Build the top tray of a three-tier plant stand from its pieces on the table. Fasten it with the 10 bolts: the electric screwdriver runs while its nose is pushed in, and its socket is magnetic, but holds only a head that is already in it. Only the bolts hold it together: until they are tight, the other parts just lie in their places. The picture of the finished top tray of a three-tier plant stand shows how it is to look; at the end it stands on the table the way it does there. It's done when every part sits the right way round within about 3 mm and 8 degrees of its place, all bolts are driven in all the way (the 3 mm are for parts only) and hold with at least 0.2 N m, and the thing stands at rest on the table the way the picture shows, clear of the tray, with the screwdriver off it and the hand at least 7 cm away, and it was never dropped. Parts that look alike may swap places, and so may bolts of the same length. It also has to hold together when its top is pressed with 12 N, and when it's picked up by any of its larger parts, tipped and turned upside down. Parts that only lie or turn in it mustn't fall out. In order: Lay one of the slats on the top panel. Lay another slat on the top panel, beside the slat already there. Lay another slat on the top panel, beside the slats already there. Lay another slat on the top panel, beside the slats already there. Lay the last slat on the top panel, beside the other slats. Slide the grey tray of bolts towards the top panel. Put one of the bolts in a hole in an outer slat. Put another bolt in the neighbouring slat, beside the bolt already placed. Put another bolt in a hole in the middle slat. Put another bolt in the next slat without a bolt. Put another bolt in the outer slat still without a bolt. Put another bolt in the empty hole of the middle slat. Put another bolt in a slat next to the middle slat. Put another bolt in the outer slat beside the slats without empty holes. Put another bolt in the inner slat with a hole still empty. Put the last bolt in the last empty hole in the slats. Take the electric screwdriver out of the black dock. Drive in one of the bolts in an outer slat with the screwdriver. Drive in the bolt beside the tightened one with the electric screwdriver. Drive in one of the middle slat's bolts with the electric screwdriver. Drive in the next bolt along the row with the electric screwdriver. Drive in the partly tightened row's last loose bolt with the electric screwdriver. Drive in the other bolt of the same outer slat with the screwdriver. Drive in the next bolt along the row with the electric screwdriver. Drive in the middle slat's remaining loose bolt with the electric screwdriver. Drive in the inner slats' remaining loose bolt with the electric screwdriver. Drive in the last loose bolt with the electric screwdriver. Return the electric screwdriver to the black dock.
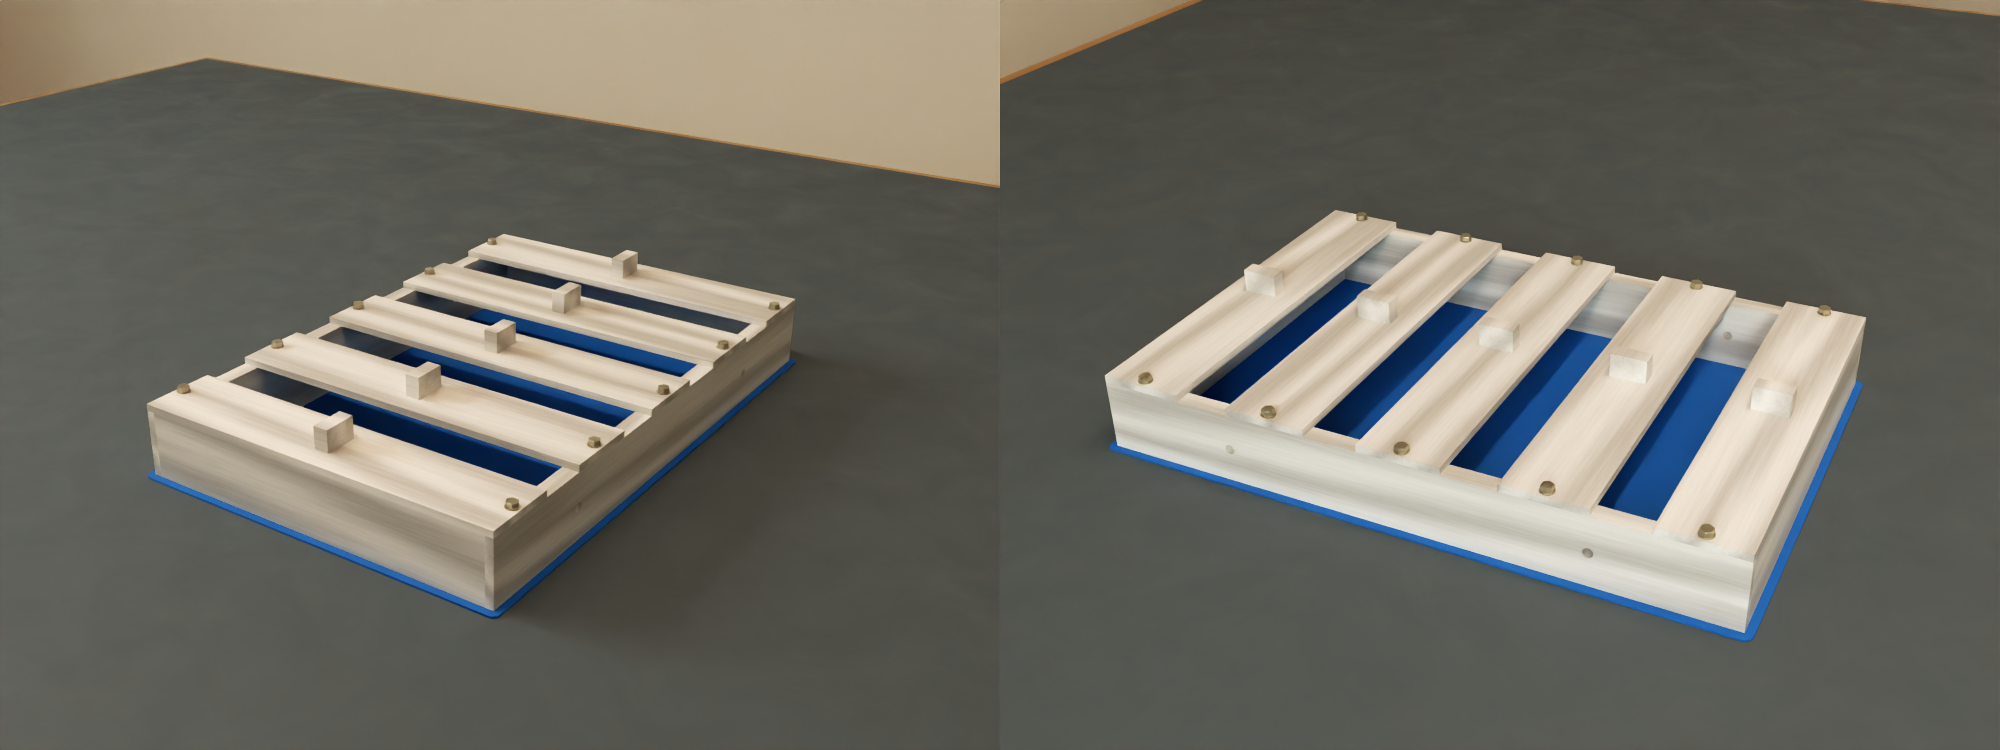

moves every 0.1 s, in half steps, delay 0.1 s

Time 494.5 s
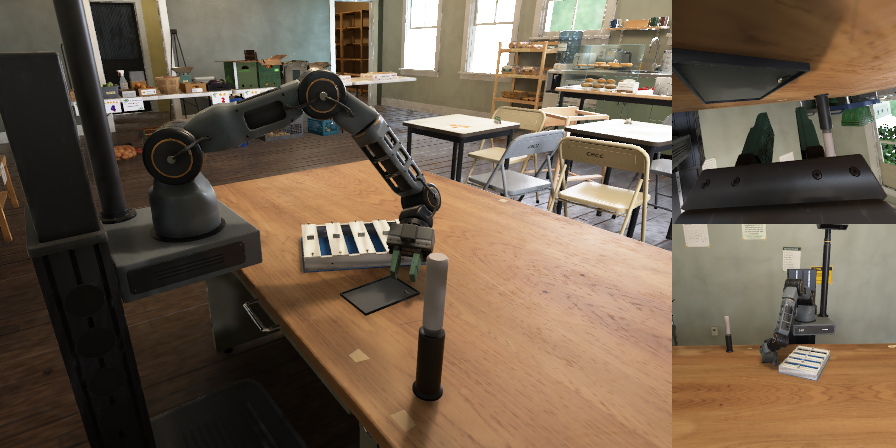C522 R533614450475560424595500469030e491521479

R512502500500436500500
R511502501500436500500
R510504503500434500500
R510504503500434500500
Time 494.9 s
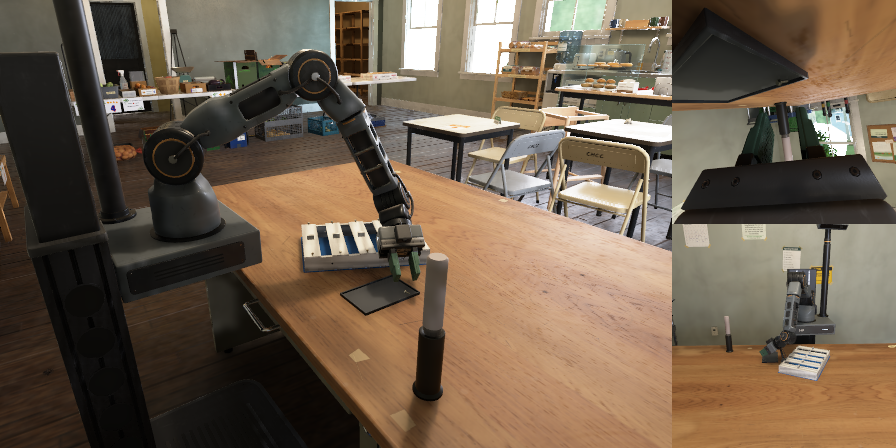C522 R536615450519560422597500523030e486511480

R509504505501438498500
R509504505501440498500
R507504504500444500500
R506504506500450500500
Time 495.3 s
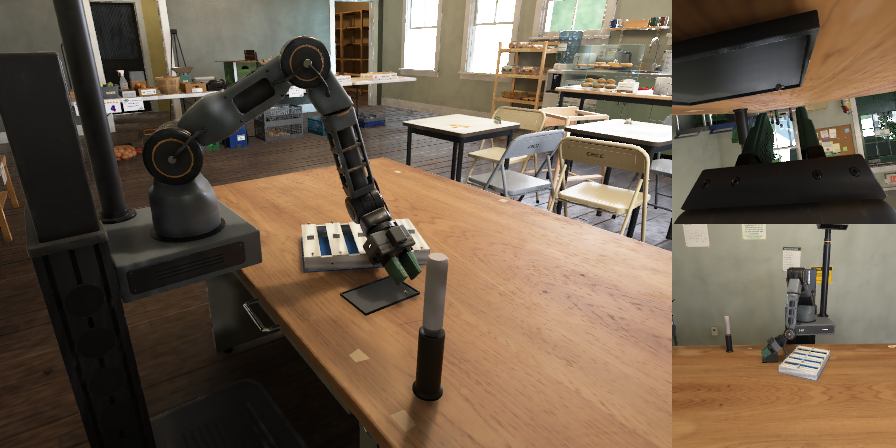C522 R537616451548560436580500560030e484507478

R504506505500460500500
R502512504500476500500
R502518501
R502516501
